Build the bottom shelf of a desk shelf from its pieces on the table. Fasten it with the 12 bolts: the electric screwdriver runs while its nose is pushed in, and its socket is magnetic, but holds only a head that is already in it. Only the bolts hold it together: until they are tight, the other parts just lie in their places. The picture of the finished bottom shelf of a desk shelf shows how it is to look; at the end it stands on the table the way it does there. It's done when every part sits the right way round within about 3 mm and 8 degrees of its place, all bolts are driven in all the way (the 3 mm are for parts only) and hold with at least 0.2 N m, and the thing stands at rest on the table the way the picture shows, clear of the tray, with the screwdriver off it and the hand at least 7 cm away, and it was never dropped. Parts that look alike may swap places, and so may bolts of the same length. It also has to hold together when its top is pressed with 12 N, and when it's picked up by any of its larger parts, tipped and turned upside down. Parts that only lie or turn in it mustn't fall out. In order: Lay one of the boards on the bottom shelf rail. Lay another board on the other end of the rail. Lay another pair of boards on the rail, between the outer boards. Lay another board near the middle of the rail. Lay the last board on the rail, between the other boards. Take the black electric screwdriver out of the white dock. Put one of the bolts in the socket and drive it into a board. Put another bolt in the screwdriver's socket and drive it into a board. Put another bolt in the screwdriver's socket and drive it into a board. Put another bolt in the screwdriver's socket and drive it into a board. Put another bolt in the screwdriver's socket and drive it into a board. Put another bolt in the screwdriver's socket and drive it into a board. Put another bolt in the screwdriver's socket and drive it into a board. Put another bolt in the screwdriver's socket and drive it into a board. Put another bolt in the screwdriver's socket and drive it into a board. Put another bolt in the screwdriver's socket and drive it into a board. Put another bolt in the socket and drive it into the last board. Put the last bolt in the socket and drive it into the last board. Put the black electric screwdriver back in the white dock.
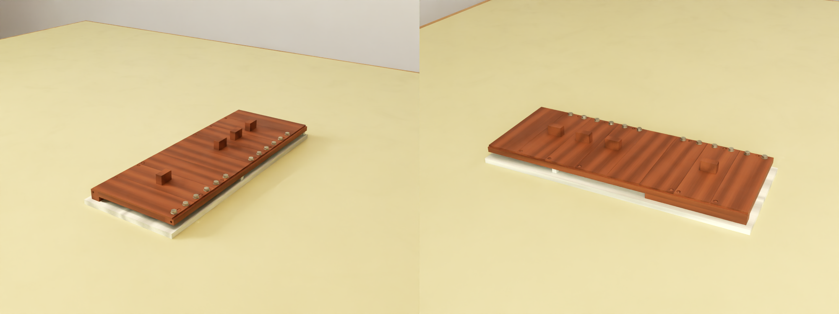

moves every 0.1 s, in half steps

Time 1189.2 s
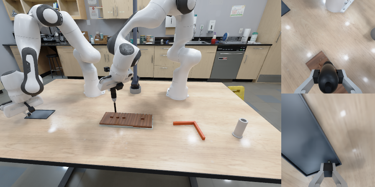C527 R313634425499600500449500414000e362490464 L455588426462585538571500570033e549477470

R504504504
R505502506
hold
R504502504
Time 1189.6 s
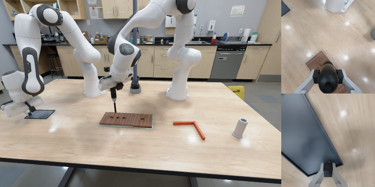C527 R314634425499600500449500414000e362490465 L455588426462585538571500570033e549477470

hold
R504502504
R504502502
R504500502
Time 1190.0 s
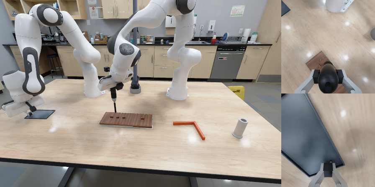C527 R314634426499600500449500414000e362489465 L455588426462585538571500570033e549477470

R504500504
R504500504
R502496502500500500514
R502490500500500500510
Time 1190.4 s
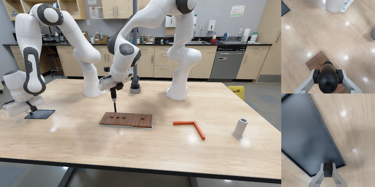C527 R315633426500600500449500414000e363489465 L455588426462585538571500570033e549477470

R500486500
R500484500
R498486500
hold
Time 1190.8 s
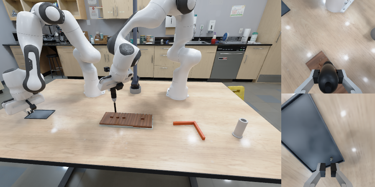C527 R315630426499600500449500414010e365487467 L455588426462585538571500570033e549477470

hold
hold
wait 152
R500504496500506500500
R499508494500510500500
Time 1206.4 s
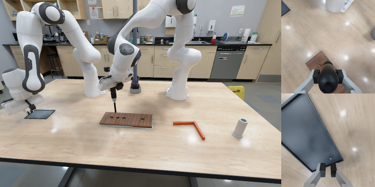C527 R315631426500600500447500415010e365487467 L455588426462585538571500570033e549477470

R499514492500512500500
R499514492500512500500
R499514494500508500500
R500512496500504500500
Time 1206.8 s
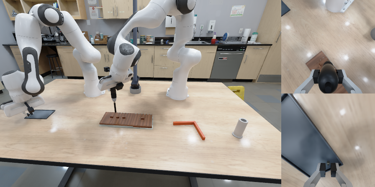C527 R315634424500600500441500419010e364489464 L455588426462585538571500570033e549477470

R500510500
R500504500
R500502500
hold
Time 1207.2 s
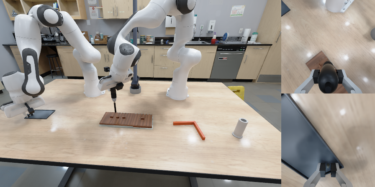C527 R315635424500600500441500420010e363490463 L455588426462585538571500570033e549477470

R500502500
hold
R500502502
hold
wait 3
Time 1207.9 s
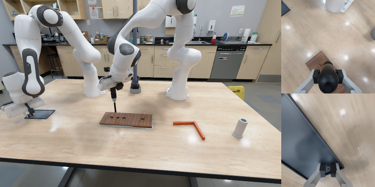C527 R315635424500600500441500420010e363490463 L455588426462585538571500570033e549477470

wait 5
R500500500500500500497
R500500500500500500509
hold
R500500500500500500497
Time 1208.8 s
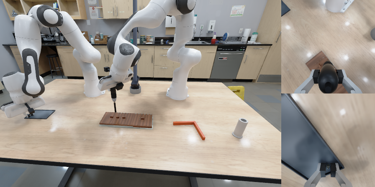C527 R315635424500600500441500420009e363490463 L455588426462585538571500570033e549477470

R500500500500500500497
hold
hold
hold
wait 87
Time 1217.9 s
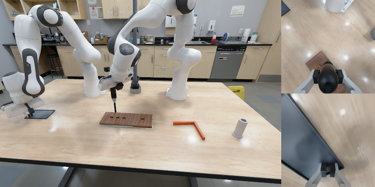C527 R315635424500600500441500420006e363490463 L455588426462585538571500570033e549477470

R500496500
R500490500
R502486502
R510492503
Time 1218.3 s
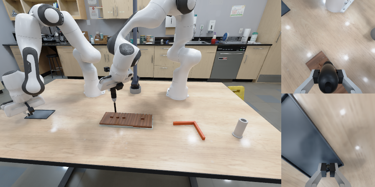C527 R315633425500600500441500420006e364489464 L455588426462585538571500570033e549477470

R514500503
R510506501
R504508500
R500508498
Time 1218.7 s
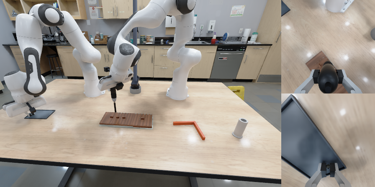C527 R317634425500600500441500420006e364489464 L455588426462585538571500570033e549477470

hold
R498502500
R500502502500500500504
hold
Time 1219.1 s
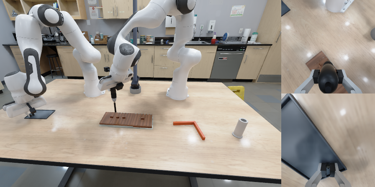C527 R317635425500600500441500419006e364490463 L455588426462585538571500570033e549477470

hold
hold
R498500500
R494500505
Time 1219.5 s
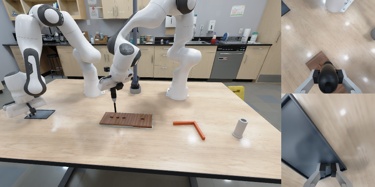C527 R317635425500600500441500419010e364490463 L455588426462585538571500570033e549477470

R493498507
R491498509
R491498507
hold
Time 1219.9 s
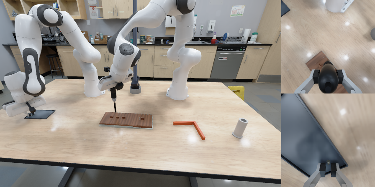C527 R315635427500600500441500420010e363490464 L455588426462585538571500570033e549477470

hold
hold
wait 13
R498500500500496500500
hold
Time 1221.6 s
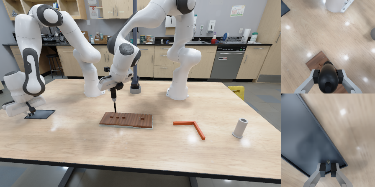C527 R315635427500600500442500419010e363490464 L455588426462585538571500570033e549477470

hold
R500502500500498500500
hold
hold
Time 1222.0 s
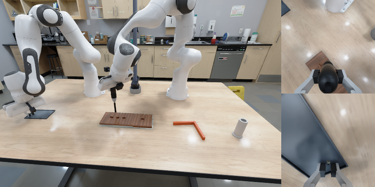C527 R315635427500600500443500418010e362490464 L455588426462585538571500570033e549477470

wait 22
R500500500500500500497
hold
hold
R500500500500500500497
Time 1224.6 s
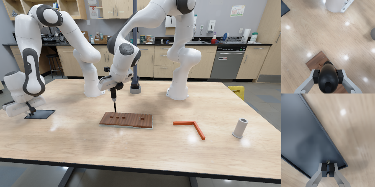C527 R315635427500600500443500418002e362490464 L455588426462585538571500570033e549477470

hold
hold
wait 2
R500500500500500500509
hold
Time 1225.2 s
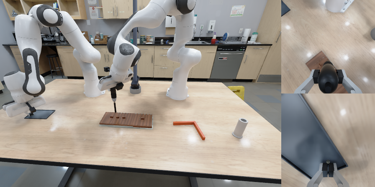C527 R315635427500600500443500418002e362490464 L455588426462585538571500570033e549477470

hold
hold
hold
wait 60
R500498500500500500490
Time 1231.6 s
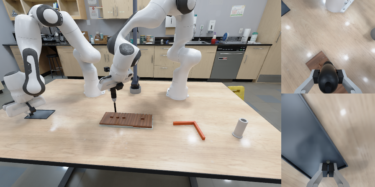C527 R315635427500600500443500418003e362490464 L455588426462585538571500570033e549477470

R500490502
R506480501500500498500
R520470500504498496500
R544472498507494491500
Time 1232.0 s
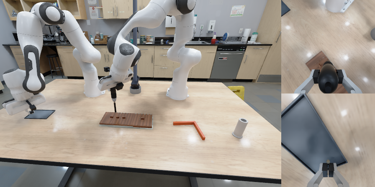C527 R318630427502600502444502417002e365487466 L455588426462585538571500570033e549477470

R570480494509490487500
R592488494511486483500
R605490489512484479500
R611488480512484477500
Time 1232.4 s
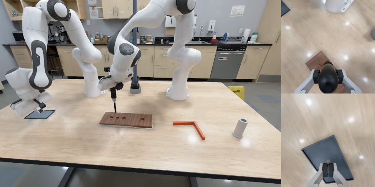C527 R337628425514599510453516413002e372483469 L455588426462585538571500570033e549477470

R610488472510486475500 L500500500
R607488466508486473500 L500502500
R605492466505486471500 L500504500
R607494466501486472500
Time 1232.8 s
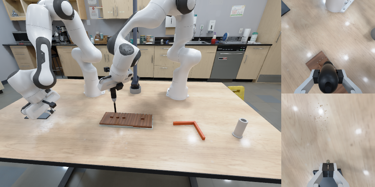C527 R360625418530594518467528410002e377482469 L455588426462585538571500570033e548477470

R610494470497488470500
R610492474495488470500 L500504500
R611490480493488468500 L500506502
R613490486491490467500
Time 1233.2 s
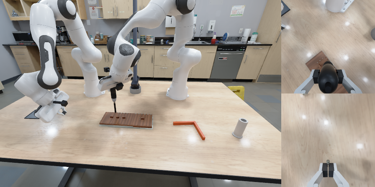C527 R383624414547586518481530406002e380482467 L455588426462585538571500570033e548477470

R614490492487492465500 L502506500
R616492496485492465500 L502506500
R616490500483494465500
R615490506481494464500
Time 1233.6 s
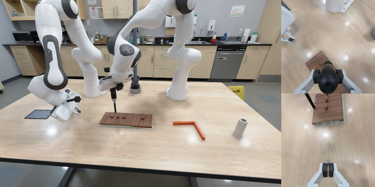C527 R408622413566574512493522403002e383482466 L455588426462584538571500570033e548477470

R614492512479496464500e499506490 L500506502
R608494518477498464500 L500506502
R598490523477500466500
R583492525481500472500 L500504502
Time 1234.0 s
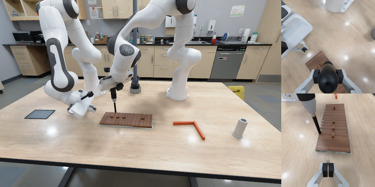C527 R429620418581558503499507400002e384483464 L455588426462585538571500570033e548477470

R566500518486500479500
R551508513491500485500 L498506502
R543516506 L500506500
R534522503498500496500
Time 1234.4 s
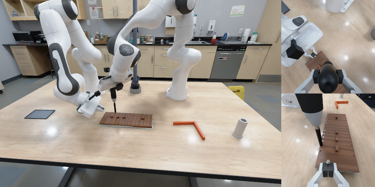C527 R440622420586550500500501400002e384486460 L455589426462584538571500570033e548478470

R530524501
R522524502 L502506500
R512520501
R504516500
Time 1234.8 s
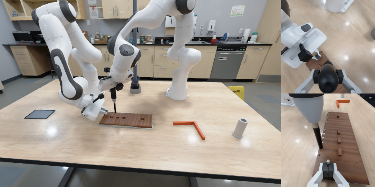C527 R444627420587550500500500400002e383490454 L455589426462584538571501570033e548478470

R500512498 L500506502
R500508498
L500508502
R500502500 L502508500
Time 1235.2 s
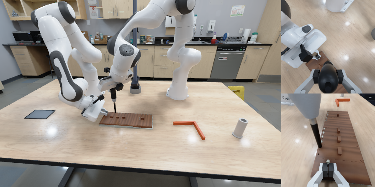C527 R444628420587550500500500400002e382492452 L455589426462585538571500570033e548478469

R500504500
R500506500
R500504498 L500506502
hold
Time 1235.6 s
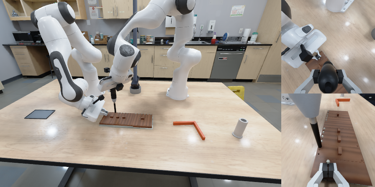C527 R444629420587550500500500400002e382492452 L455589426462584538571500570033e548478469

hold
L500506500
R500504500
hold
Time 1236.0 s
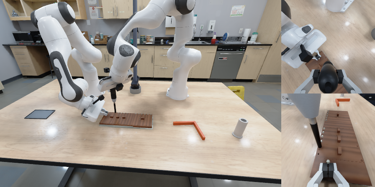C527 R444629420587550500500500400002e382492452 L455589426462585538571500570033e548478469

hold
hold
hold
hold
